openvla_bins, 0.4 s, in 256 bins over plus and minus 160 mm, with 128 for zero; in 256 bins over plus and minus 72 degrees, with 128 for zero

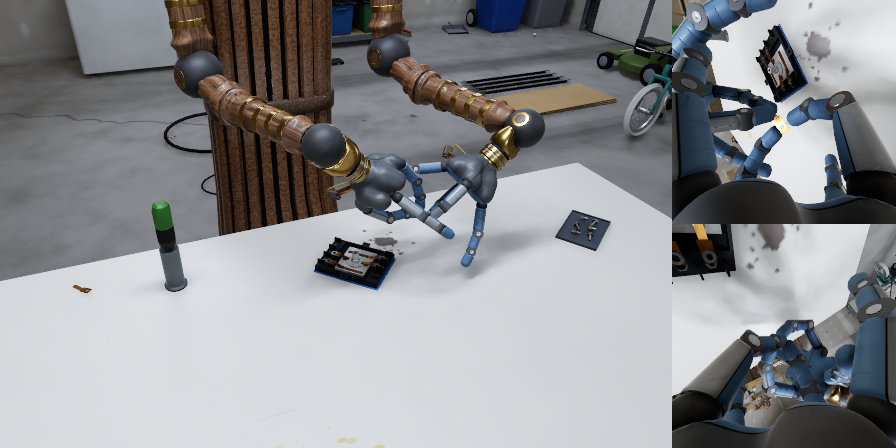R 173 -34 1152, 70 40 60, 58 -80 -14, 0, tips 0 -7 178, 115 0 177, 1 8 178, -116 0 177. L 195 -7 1155, -71 69 13, 13 -6 99, 17, tips 0 19 161, 123 0 173, 0 -17 161, -123 0 173. Base. Camera 745, 1 -83 -56

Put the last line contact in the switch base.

128 128 128 128 128 128 0 128 128 128 128 128 128 128 128 128 128 128 128 139 117 126 128 128 128 30 128 129 128 140 128 119 128 127 128 118 128 120 128 128 128
